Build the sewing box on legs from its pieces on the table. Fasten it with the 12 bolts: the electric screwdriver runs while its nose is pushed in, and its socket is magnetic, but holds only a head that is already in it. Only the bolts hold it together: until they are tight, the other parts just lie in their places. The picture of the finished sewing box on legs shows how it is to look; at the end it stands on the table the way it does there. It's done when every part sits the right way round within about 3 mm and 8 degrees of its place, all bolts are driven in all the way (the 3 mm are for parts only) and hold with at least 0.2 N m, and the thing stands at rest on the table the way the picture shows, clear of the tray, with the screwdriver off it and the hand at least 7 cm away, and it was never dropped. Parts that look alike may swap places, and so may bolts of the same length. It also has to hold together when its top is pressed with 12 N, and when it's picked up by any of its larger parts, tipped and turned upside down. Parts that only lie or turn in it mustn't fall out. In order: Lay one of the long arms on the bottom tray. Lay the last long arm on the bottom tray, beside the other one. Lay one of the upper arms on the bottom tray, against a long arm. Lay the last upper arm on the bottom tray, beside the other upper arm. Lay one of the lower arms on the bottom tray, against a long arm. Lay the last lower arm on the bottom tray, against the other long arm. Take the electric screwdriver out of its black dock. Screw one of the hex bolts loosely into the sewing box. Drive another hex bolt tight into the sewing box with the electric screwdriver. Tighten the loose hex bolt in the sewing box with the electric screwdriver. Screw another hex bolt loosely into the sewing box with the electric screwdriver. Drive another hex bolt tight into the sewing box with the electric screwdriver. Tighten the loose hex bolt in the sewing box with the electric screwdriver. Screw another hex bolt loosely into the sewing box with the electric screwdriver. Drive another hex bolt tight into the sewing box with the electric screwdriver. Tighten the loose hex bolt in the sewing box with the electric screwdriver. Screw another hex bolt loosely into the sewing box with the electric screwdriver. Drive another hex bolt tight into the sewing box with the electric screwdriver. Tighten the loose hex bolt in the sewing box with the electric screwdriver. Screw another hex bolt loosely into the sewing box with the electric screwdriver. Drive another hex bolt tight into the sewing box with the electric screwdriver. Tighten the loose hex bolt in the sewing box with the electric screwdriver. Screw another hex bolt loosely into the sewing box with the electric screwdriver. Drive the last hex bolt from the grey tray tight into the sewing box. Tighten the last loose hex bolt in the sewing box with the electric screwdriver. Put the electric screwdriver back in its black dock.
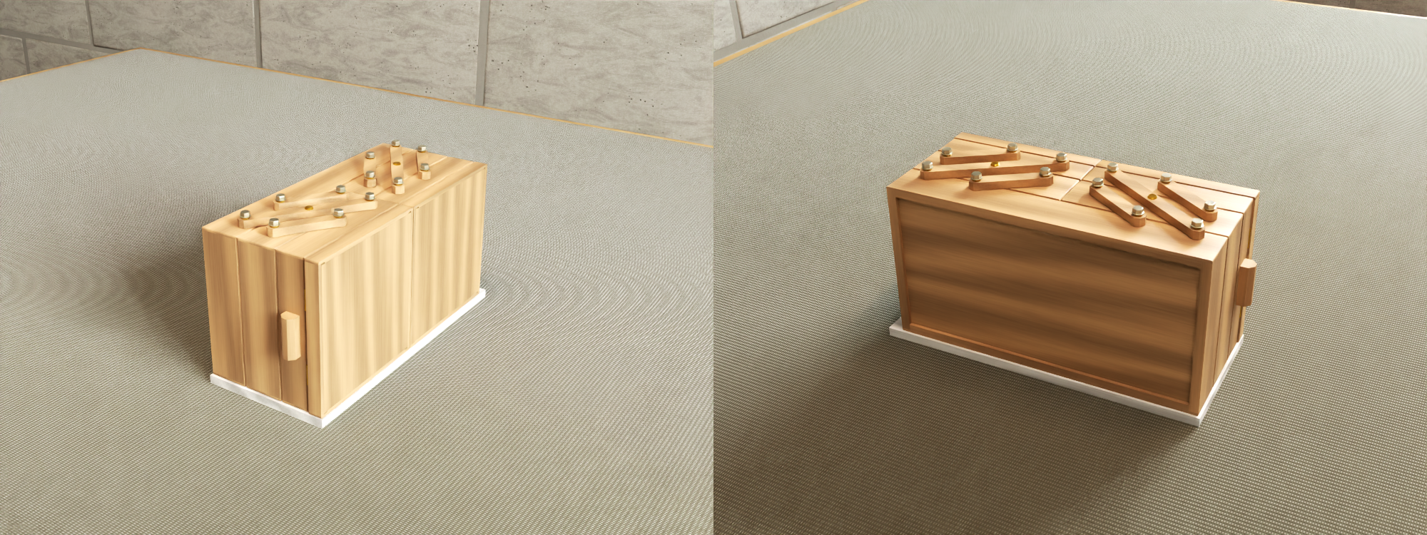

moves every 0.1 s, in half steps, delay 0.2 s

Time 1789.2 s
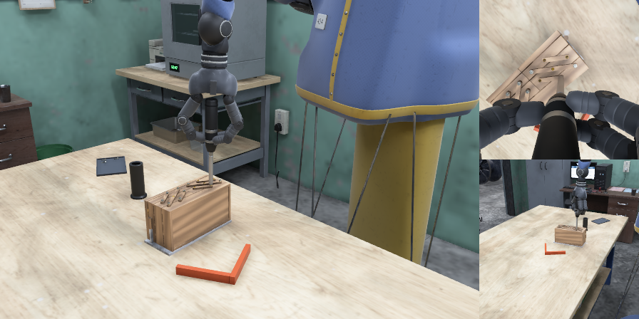C522 R483590509495600494600505506015t500476659i515516658m485513659e431468598

hold
hold
hold
hold
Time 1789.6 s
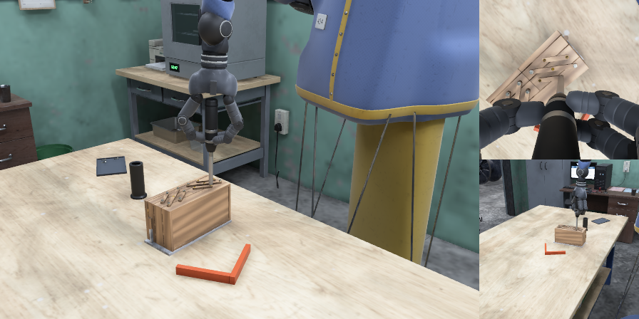C522 R482590509495600494600505506015t500476659i515516658m485513659e431468598

hold
hold
hold
hold
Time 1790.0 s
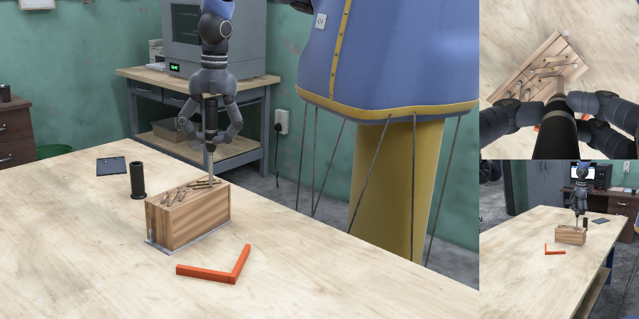C522 R482590509495600494600506505015t500476659i515516658m485513659e431468598

hold
hold
hold
hold
hold
hold
hold
hold
hold
hold
hold
hold
hold
hold
hold
Rm500492496
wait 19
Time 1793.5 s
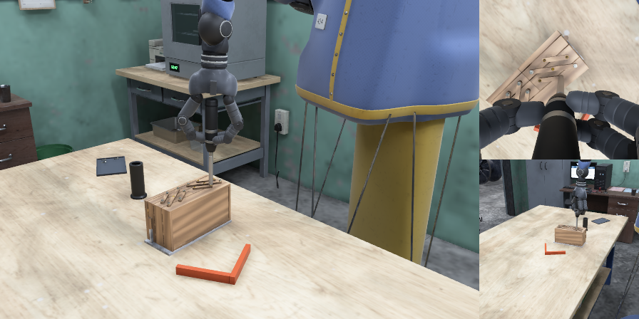C522 R482590509495600494600506505015t500476659i515516658m485513659e431468598

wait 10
R502498498500500498500
R496496498500500494500
R488498498500500486500
R478500498500500478500
R466502498502500470500
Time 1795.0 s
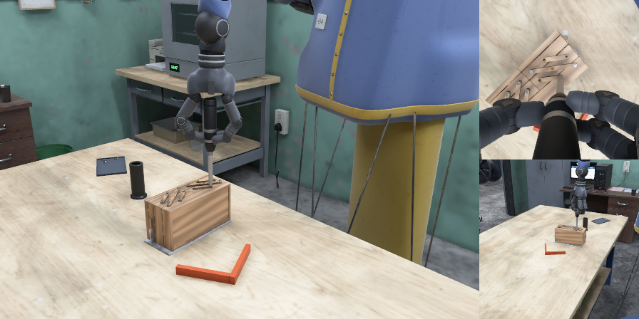C522 R481590509500600494600500505015t500476659i515516658m485513659e430469602

R464504497503500464500e473546558
R466506497501500464500
R472506498500500470500
R478504498500500478500
